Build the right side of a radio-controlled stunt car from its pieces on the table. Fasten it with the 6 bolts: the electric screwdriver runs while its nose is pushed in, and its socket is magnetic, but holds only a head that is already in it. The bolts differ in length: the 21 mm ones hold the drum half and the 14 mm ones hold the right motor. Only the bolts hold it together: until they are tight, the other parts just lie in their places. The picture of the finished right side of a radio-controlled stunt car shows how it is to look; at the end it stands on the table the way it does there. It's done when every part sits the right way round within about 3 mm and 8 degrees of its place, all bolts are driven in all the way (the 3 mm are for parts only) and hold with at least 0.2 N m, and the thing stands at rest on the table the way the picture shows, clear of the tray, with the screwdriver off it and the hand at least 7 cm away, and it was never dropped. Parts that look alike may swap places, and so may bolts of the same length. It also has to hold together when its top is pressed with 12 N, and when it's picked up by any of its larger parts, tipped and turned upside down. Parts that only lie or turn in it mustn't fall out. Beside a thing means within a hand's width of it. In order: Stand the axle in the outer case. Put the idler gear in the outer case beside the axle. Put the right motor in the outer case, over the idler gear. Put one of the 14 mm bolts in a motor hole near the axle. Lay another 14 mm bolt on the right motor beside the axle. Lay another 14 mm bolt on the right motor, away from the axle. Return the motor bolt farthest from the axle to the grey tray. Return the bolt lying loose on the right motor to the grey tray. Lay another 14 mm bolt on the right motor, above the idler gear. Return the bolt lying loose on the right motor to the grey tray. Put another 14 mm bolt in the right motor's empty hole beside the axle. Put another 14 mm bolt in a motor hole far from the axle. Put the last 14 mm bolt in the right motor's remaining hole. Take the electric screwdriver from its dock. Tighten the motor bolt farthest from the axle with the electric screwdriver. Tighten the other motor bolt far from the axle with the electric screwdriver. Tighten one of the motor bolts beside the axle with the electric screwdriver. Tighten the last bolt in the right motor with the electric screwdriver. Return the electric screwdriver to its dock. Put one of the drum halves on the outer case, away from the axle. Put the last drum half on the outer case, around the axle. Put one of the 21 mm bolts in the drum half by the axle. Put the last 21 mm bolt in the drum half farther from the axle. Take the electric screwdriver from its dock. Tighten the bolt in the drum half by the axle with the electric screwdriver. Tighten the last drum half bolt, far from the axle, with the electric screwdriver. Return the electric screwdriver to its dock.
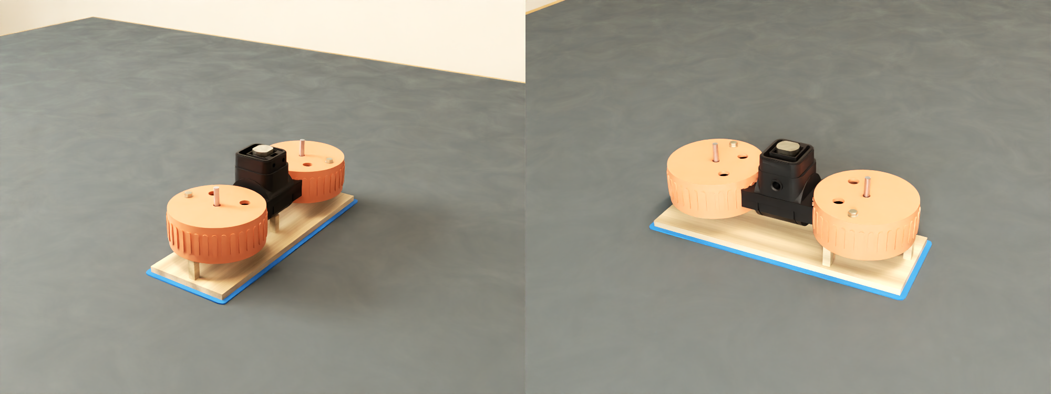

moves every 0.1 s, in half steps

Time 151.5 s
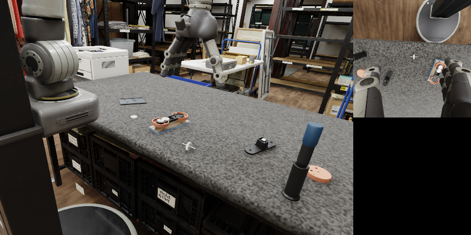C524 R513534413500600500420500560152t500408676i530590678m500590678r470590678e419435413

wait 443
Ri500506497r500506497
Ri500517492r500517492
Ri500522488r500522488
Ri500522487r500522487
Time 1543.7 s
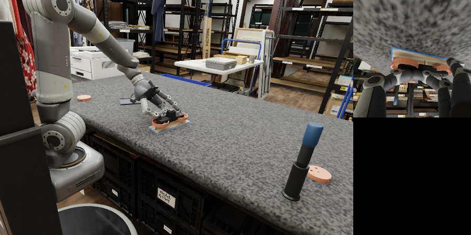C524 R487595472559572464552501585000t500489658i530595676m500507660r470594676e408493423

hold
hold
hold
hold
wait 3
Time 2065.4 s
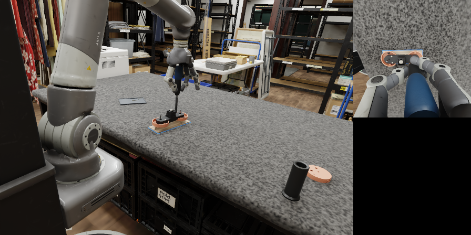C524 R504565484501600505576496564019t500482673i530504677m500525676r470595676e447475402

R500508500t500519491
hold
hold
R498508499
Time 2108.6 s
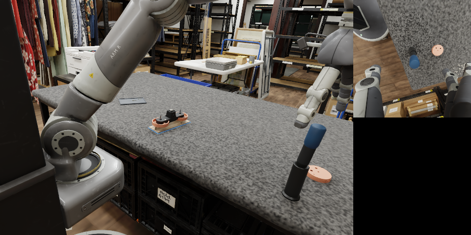C524 R586540366502600505584495554152t500407676i530625657m500590678r470624657e489487384

hold
R500498500
R500494500
R500488500t500501500m500498501
R499482506t500505502i500498502m500493503r500499501
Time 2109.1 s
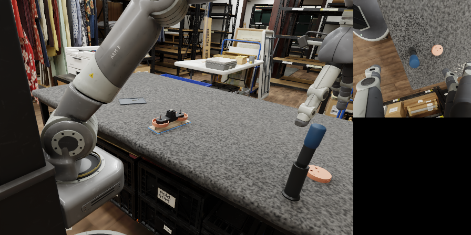C524 R586539366502600505584495554152t500407676i530625657m500590678r470624657e489487384

R498480512t500509503i500495504m500485504r500496503
R492484523t500518506i500493506m500471507r500494505
R488492534t500518505i500493506m500472505r500492506
R484506550498500499500t500524504i500492506m500465502r500492506
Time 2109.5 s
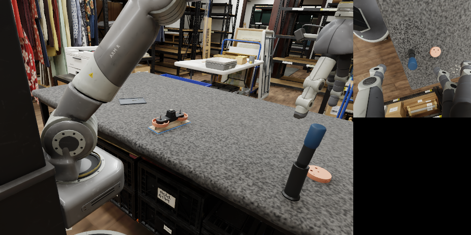C524 R585536371502600505584495554118t500422681i530619662m500564685r470618662e488486386

R481520563t500517502i500492506m500477500r500492506
R479530571t500515500i500492506m500482498r500492505
R482536570500502500500t500517497i500492505m500477490r500492505
R490546568t500499493i500513489m500516493r500514489e485500531
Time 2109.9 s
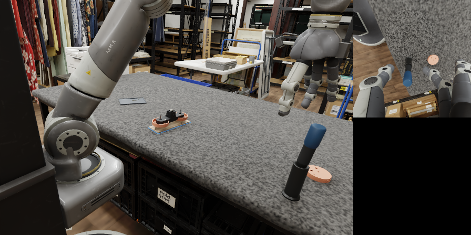C524 R581542386503600504584496553068t500443683i530609670m500534682r470608669e481483391

R504552564t500503493m500518496r500515489
R517562557499500502500t500499495i500513490m500521499r500514489
R530568549i500506495
R542576544498502499500
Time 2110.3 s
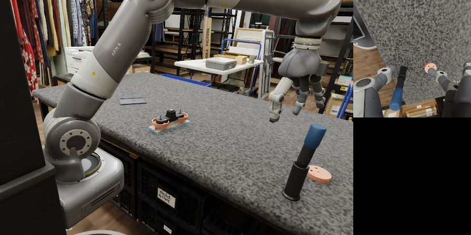C524 R584555399501600503585497553084t500444676i530624658m500552678r470624658e484487398

R549580536
R552576526
R559570517
R566564504500502500500
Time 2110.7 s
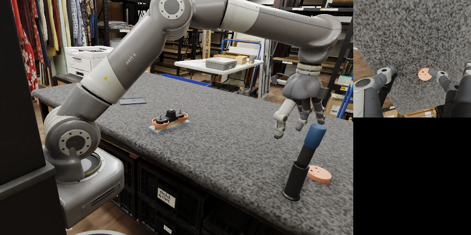C524 R596572405501600502585498552086t500444676i530625657m500553678r470625657e496497403

R572560489
R575554475
R577548464
R569544462
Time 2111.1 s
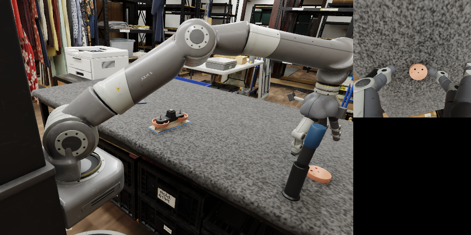C524 R612584401501600502586499552086t500444676i530625657m500553678r470625657e512514399

R557540467499500497500
R541532475
R530524482
R516516491
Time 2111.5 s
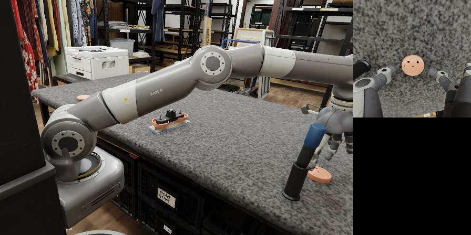C524 R621592396501600501586498552086t500444676i530625657m500553678r470625657e521527394

R506510497
R502504501
hold
hold
hold
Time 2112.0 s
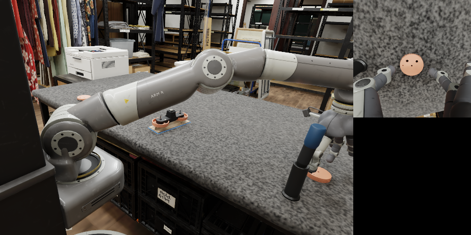C524 R622594395502600501586498552086t500444676i530625657m500553678r470625657e522528393

hold
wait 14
R500504500
R500508500
R500516500
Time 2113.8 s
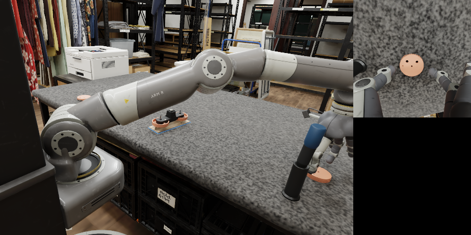C524 R622595395502600501586498552086t500444676i530625657m500553678r470625657e522528393

R500522500
R500524500
R500526500
R501522498
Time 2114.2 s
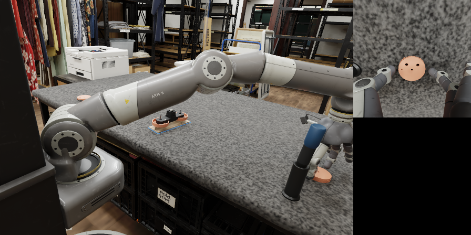C524 R622601395502600501586498552086t500444676i530625657m500553678r470625657e522529394

R501514498
R500508500
R500504500
R500504500
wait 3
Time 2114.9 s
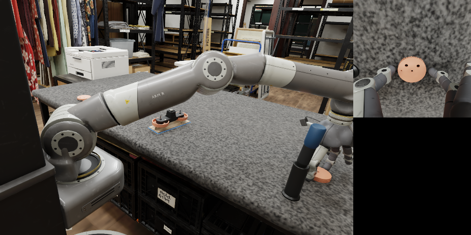C524 R622602395501600501586498552085t500444676i530625657m500553678r470625657e522529394

Rt500499500
Rt500507500m500493500
R500502500t500512500m500488500
R500500500t500512500m500488500
Rt500512500m500495500
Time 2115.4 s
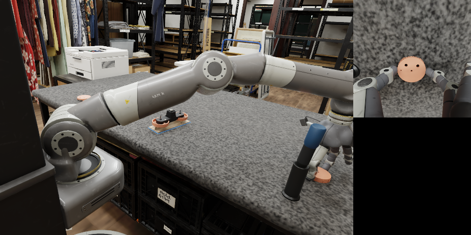C524 R622602395501600501586498552070t500451676i530625657m500544678r470625657e522529394

Rt500501500m500499500
Rt500502500i500497503m500494500r500497502
Rt500504499i500493506m500489498r500493506
Ri500493506m500489499r500492506
Rt500507499i500492506r500492506
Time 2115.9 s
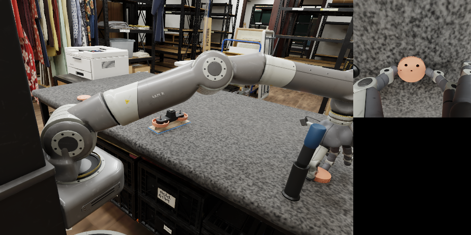C524 R622602395501600501586498552068t500451676i530619662m500543678r470619662e522529394

Ri500492506r500492506
Ri500492506r500492505
Ri500492505r500492505
Ri500492505r500492505
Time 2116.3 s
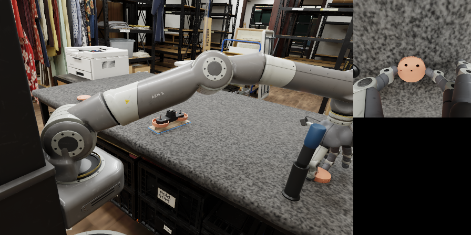C524 R622602395502600501586498552068t500452676i530610669m500543678r470609668e522529394

Ri500492505r500492504
Ri500492505r500492504
Ri500494503r500493504
Ri500497501
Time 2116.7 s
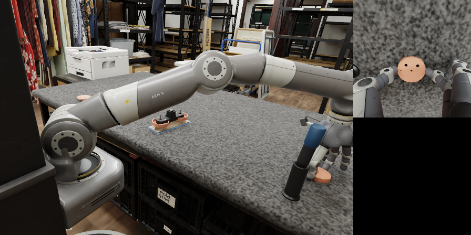C524 R622602395502600501586498552068t500452676i530600674m500543678r470600673e522529394

Ri500498501r500496503
Ri500497501r500496502
hold
hold
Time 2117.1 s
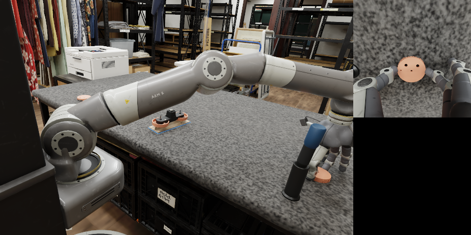C524 R622602395502600501586498552068t500452676i530595676m500543678r470594676e522529394

Ri500498501
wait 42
R502498501
R502496501
R499492502
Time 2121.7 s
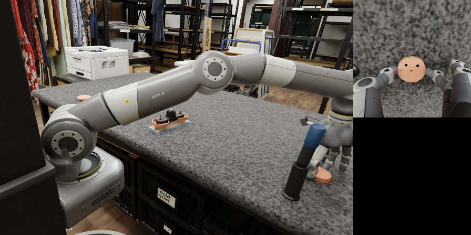C524 R622601395502600501586498552068t500452676i530595677m500543678r470594676e522529394

R497488501500502500500t500506500m500490498
R491482504
R481474510500506500500
R468466517500510500500
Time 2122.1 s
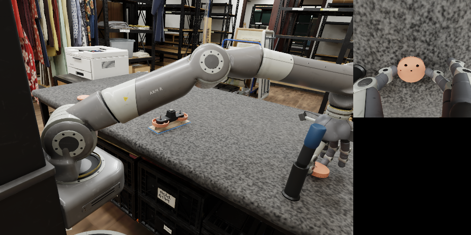C524 R619597397502600501587498548068t500451676i530595677m500542678r470594676e520525396

R455462523500512500500m500491499
R442458530500516500500t500507499e444432540
R429454538500520500500
R420454543499522502500
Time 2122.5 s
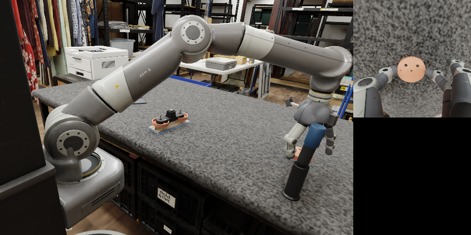C524 R605588404503600502593497536068t500451676i530595677m500543678r470594676e507510404

R416456541499524502500
R415460542499524502500
R416468545499524502500
R415476547499524502500
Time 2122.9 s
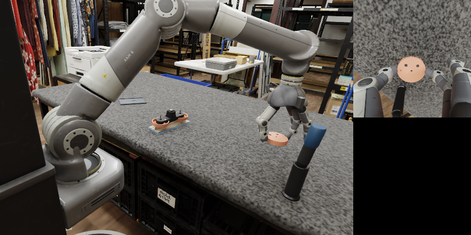C524 R587580414503600501598497518068t500451676i530595677m500543678r470594676e489495409

R412480548499526502500
R410482548499526502500
R411486549499526502500e426466510
R410490551499526502500
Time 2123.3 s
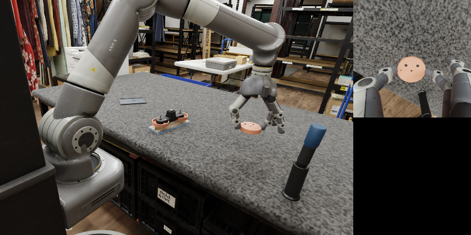C524 R567576424503600501600497498068t500451676i530595677m500543678r470594676e471485411

R409490550499526502500
R409488546499526502500
R409490546501524503500
R408492548501524503500
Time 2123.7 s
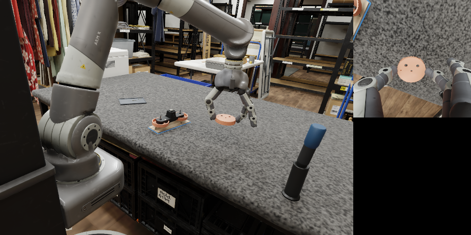C524 R546574435503600500598497478068t500451676i530595677m500543678r470594676e456478407

R408490548498526504500
R411490547499526502500
R412494548499526502500
R411500545499526502500
